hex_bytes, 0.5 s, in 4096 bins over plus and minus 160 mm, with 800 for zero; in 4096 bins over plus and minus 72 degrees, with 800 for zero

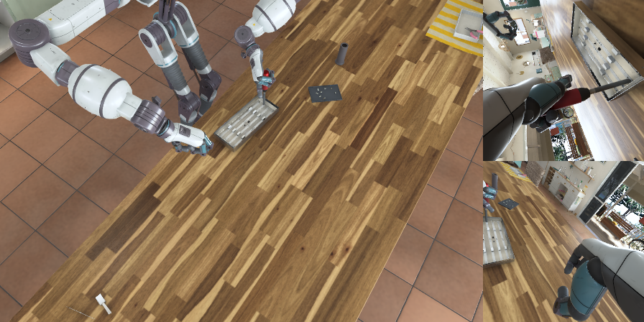R -169 1185 745, 0 100 0, 100 0 -8, 17, tips 25 32 133, 26 85 135, 9 55 93. L 166 1296 1169, 88 39 -27, 30 -1 95, 0, tips 84 -118 98, 32 -40 84, 7 -40 73. Base. Camera 1469, 0 86 51, 100 0 0

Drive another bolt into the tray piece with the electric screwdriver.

800800800800800800DAD8008008008008008008008008007F28017FB800800800FFF800800800800800800800800800800800800
